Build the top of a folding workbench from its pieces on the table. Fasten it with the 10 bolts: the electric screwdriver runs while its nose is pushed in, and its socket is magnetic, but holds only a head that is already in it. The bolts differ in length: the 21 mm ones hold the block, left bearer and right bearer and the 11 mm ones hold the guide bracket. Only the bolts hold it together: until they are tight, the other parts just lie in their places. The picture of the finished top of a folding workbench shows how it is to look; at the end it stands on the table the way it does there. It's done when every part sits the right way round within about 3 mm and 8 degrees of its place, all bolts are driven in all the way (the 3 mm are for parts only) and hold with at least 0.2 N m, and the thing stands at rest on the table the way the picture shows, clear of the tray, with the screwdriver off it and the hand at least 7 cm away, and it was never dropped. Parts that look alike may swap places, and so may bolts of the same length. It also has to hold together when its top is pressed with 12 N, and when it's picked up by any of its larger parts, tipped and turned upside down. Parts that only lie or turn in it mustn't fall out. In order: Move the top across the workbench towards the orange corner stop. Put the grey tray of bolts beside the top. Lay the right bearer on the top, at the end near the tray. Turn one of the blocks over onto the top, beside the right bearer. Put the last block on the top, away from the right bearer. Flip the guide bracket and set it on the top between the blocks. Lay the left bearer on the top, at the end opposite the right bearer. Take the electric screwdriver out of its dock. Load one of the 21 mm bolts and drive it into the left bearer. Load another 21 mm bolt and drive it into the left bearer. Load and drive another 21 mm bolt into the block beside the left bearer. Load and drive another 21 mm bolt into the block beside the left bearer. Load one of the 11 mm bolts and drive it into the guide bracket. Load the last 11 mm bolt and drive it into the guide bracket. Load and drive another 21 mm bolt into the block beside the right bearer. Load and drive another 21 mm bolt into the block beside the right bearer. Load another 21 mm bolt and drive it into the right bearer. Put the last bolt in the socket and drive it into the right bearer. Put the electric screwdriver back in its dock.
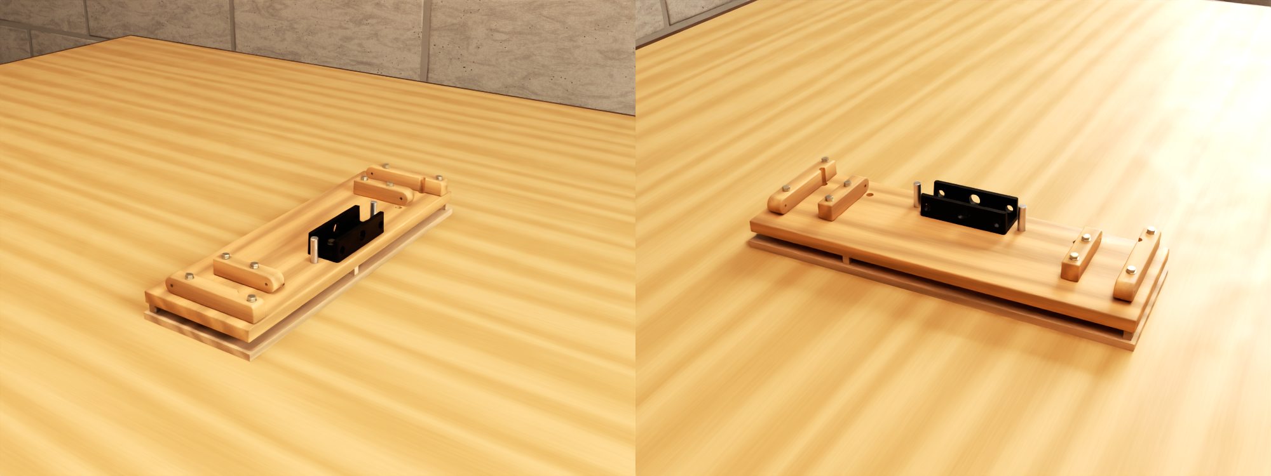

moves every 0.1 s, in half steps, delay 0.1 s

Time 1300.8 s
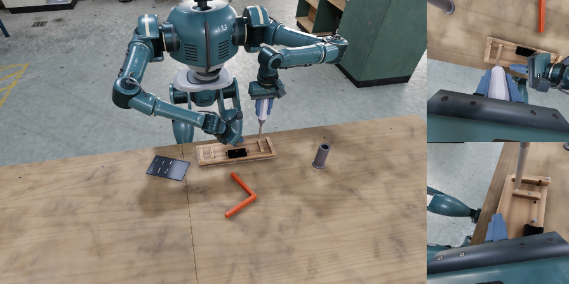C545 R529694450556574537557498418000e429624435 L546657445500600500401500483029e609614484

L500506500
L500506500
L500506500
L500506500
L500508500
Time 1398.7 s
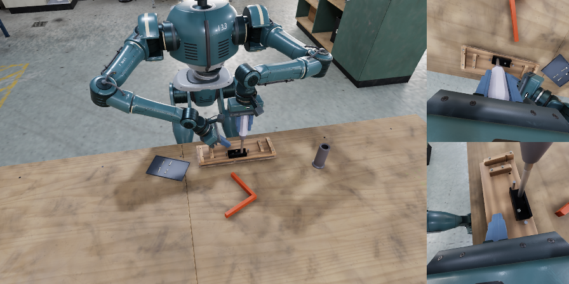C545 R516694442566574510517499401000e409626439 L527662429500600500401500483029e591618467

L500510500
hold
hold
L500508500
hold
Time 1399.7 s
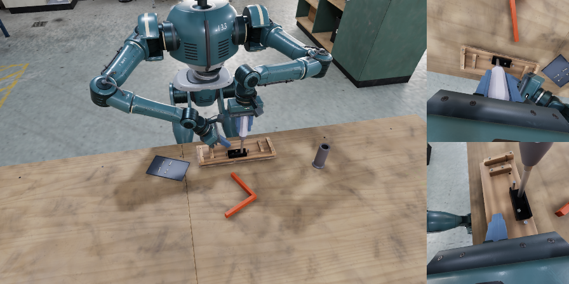C545 R516694442566574510517499401000e409626439 L527663429500600500401500483029e591618467

hold
hold
L500508500
L500510500
hold
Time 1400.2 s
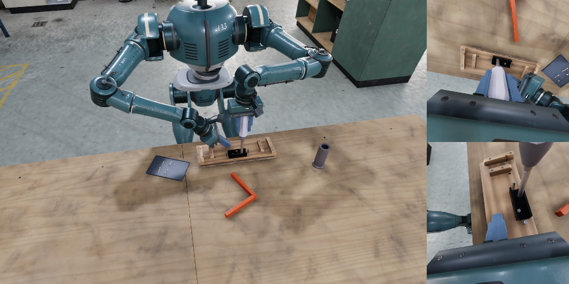C545 R516694442566574510517499401000e409626439 L527663429500600500401500483029e591618467

hold
hold
hold
hold
L500510500
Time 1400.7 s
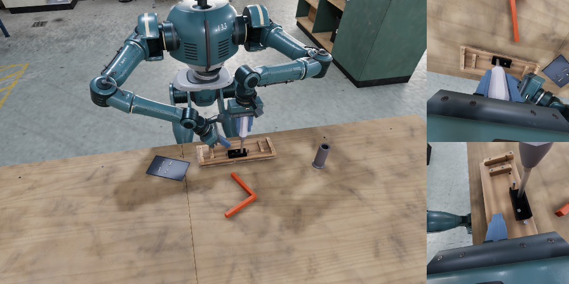C545 R516694442566574510517499401000e409626439 L527663429500600500401500483029e591618467

hold
hold
hold
hold
hold
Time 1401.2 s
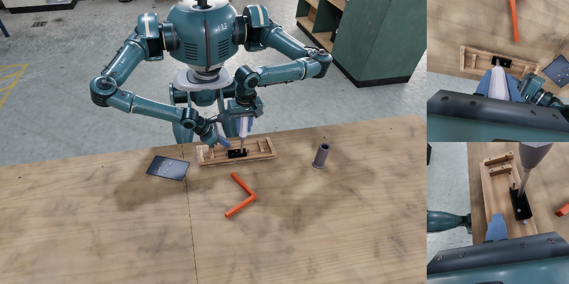C545 R516694442566574510517499401000e409626439 L527664429500600500401500483029e591618467

hold
L500510500
hold
hold
hold
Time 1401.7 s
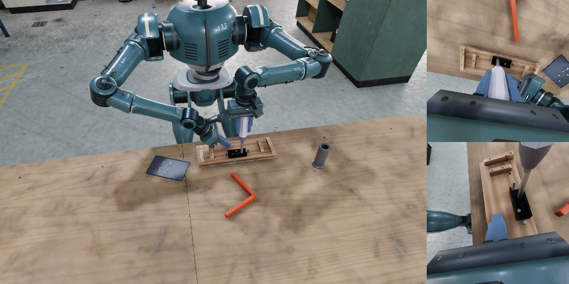C545 R516694442566574510517499401000e409626439 L527664429500600500401500483029e591618467

hold
hold
L500510500
hold
hold
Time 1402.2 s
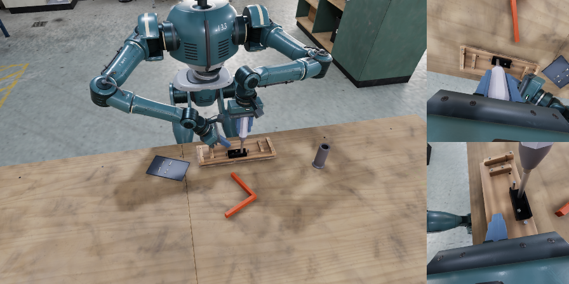C545 R516694442566574510517499401000e409626439 L527664429500600500402500483029e592619467

hold
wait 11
Le496538500
Re501500498
hold
L500510500
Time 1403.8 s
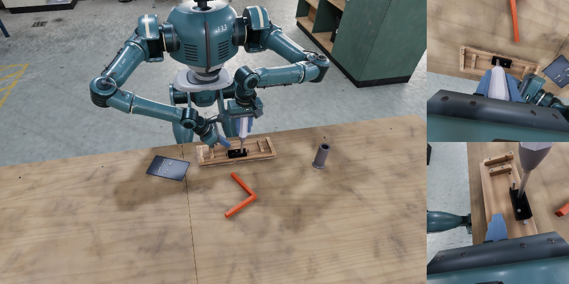C545 R516694442566574510517499401000e409626439 L527664429500600500401500483029e591622467

hold
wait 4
L500508500
L500504500
L499498502
L499492502
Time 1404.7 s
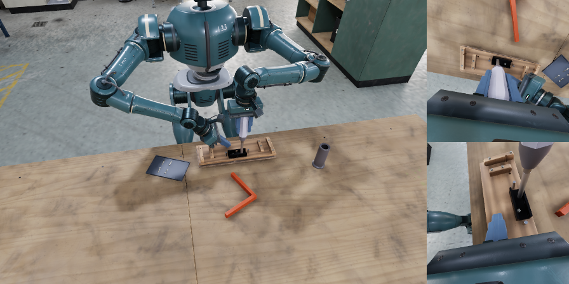C545 R516694442566574510517499401000e409626439 L527663429500600500401500483029e591622467

L499482502e503476499
L500468500
L500460500e501466498
L500470500
R500500500 L503480499498500504500
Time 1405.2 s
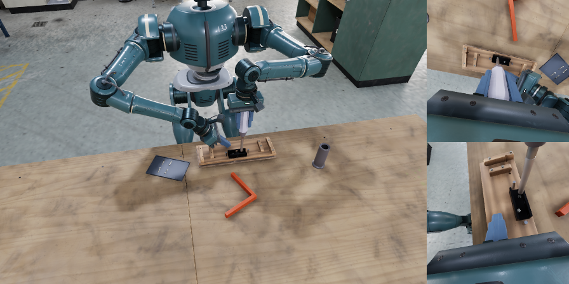C545 R516694442566575510517499401000e409625439 L527657430500600500401500483029e591616467

R500496500 L505486493498500510500
R496486498504502502500 L506488485497500523500
R490474498507508505500 L507486477493500536500
R478470495511518509500 L512482471492500551500
R464468492519528517500 L517480466490500559500
